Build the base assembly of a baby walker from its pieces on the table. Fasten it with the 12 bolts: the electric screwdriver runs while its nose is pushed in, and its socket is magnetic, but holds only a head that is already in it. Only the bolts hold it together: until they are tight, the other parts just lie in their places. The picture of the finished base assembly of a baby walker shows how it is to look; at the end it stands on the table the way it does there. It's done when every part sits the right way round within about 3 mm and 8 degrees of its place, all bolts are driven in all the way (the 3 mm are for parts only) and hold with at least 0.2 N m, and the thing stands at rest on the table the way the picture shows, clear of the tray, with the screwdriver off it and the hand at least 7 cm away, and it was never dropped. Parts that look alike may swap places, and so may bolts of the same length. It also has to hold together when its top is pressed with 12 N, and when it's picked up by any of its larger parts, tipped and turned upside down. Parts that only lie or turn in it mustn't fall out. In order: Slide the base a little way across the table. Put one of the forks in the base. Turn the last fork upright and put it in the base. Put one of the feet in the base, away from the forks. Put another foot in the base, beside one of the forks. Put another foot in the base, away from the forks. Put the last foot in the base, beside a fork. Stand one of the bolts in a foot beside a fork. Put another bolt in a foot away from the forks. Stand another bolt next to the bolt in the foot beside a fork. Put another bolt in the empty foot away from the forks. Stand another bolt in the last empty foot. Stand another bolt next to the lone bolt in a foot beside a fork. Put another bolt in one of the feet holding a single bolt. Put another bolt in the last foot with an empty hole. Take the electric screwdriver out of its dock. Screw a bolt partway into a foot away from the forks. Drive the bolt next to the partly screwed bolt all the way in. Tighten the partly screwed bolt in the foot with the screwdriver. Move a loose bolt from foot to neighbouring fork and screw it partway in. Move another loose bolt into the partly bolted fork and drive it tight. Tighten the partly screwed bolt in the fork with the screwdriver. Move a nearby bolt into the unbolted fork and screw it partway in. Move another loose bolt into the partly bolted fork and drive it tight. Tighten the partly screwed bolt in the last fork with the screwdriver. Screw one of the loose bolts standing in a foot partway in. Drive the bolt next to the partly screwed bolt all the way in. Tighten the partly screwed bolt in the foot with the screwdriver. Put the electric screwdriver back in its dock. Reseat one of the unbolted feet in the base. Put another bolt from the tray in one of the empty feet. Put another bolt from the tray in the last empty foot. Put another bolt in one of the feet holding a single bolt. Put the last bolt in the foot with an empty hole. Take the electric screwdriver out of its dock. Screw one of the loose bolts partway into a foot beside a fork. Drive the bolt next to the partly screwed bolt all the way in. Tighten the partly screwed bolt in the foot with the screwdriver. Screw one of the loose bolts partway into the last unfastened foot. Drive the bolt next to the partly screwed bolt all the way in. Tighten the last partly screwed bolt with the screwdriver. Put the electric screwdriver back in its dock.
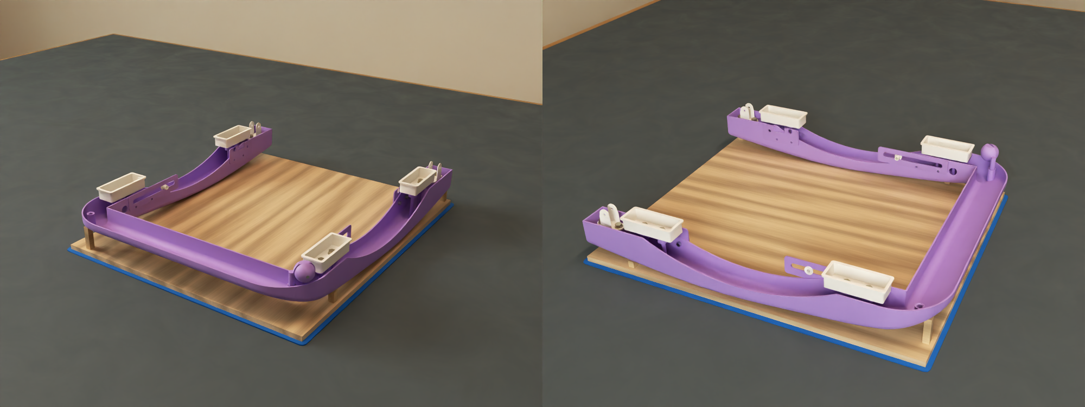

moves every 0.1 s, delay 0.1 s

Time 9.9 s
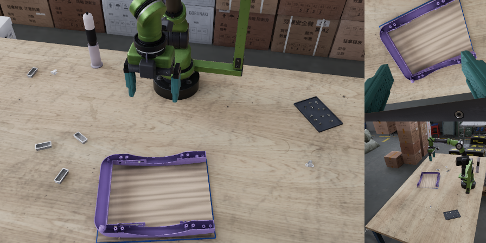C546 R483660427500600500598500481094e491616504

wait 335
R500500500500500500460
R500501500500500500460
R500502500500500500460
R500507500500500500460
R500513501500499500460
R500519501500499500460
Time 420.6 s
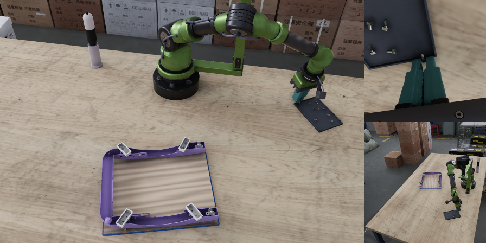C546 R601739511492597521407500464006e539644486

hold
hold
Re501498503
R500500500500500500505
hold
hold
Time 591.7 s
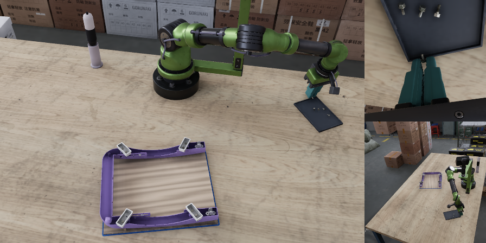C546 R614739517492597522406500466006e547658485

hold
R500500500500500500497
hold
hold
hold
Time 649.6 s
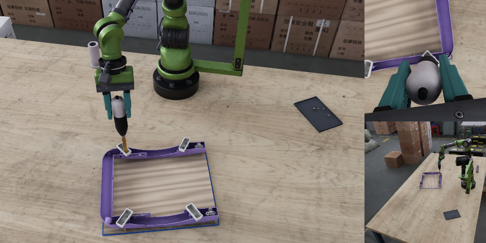C546 R457691441504596471401501488038e490610522

hold
hold
hold
hold
hold
R500500500
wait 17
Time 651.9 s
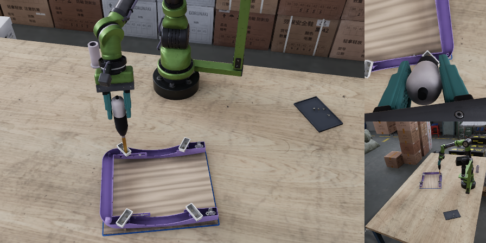C546 R458691441504596471401501488038e490610522

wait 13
R500498501
R500496501
R500495501
R501495501
hold
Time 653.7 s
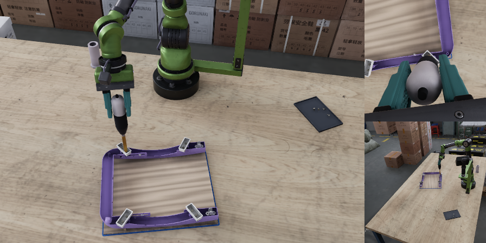C546 R458690441504596471401500488038e490610523

hold
hold
hold
hold
hold
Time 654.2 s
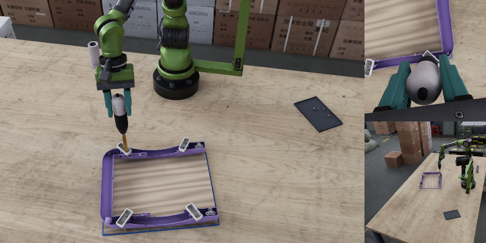C546 R458689441504596471401501488038e490610523

hold
hold
hold
R500499501
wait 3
R501498500
hold
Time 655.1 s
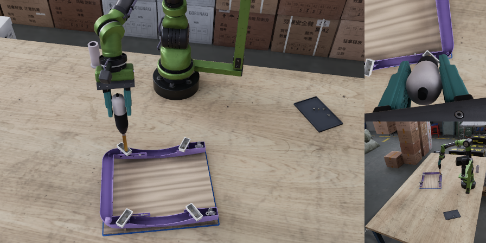C546 R458689441504596471401500488038e490610523

hold
hold
R499498500
hold
hold
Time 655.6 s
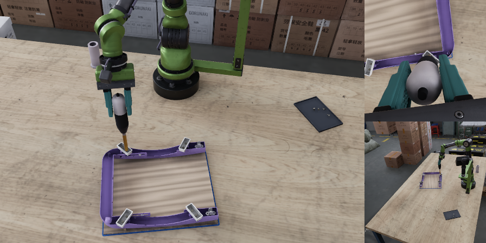C546 R458689441504596471401501488038e490610523

hold
hold
hold
R501500500
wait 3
R500499501
hold
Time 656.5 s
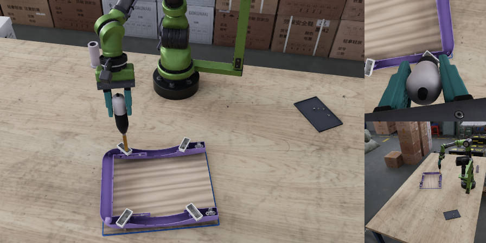C546 R458689441504596471401501488038e490610523

R500499502
R500499502
R500499502
hold
hold
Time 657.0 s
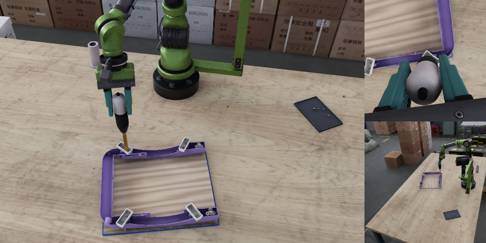C546 R458689442504596471401501488038e491610524

hold
hold
R500500500
hold
hold
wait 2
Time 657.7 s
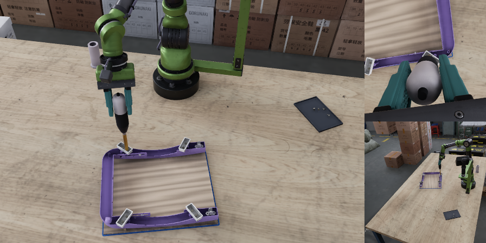C546 R458689442504596471401501488038e491610524

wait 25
R501499500
hold
R501500501
hold
R500500500
hold
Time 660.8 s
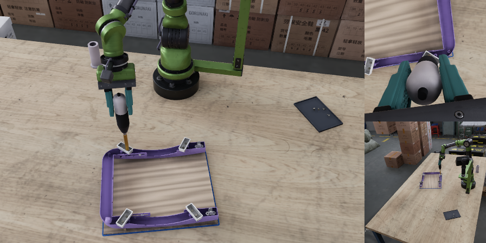C546 R459690442504596471401501488038e491610524

R500500500
R500500500
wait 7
R500500501
R500500502
R500500503
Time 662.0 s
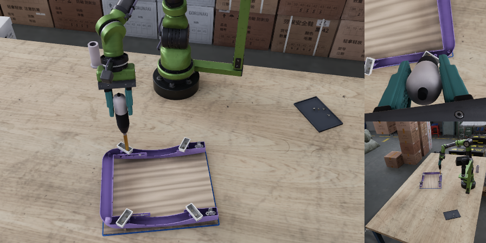C546 R459690442504596471401500488038e491610524

hold
R500499502
hold
R500500500
R500500499
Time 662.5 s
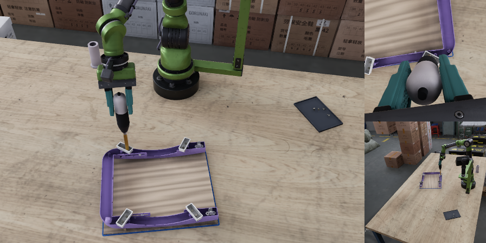C546 R459690443504595470401500488038e491610525

R500500499
R500499499
hold
hold
hold
hold
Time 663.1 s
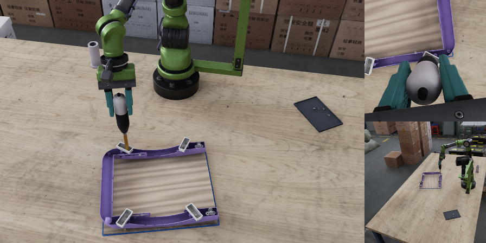C546 R458690442504596471401501488038e491610525

hold
hold
R500500500
hold
R500501500
R500502500
R500503500
R500504500
R500504500
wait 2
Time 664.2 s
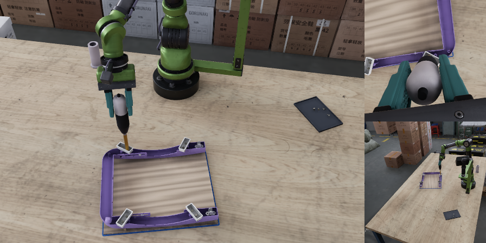C546 R458691442504596471401501488038e491610524

hold
hold
hold
hold
R500503501
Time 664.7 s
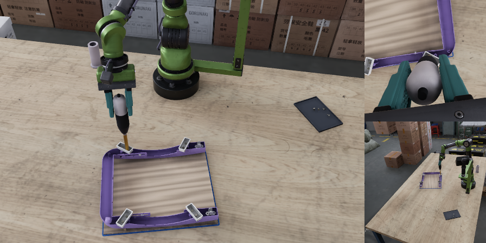C546 R458691442504596471401501488038e491610524

hold
hold
R500501500
R500499500
R500499500
